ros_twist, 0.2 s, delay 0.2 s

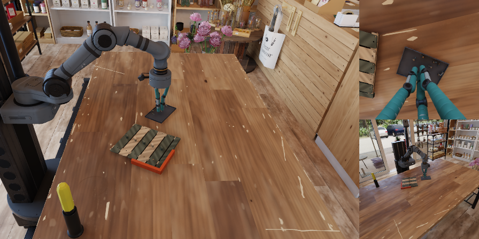R 639 19 36, 0 0 -100, -54 84 0, 9. Base. Camera 624 -1090 802, 9 80 -60, 100 -6 6

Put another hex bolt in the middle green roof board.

twist: {linear: {x: -0.009, y: -0.024, z: 0.062}, angular: {x: 0.08, y: -0.08, z: -0.13}}
gripper: {position: 0.008}
cmd_vel: {linear: {x: 0.000, y: 0.000}, angular: {z: 0.00}}
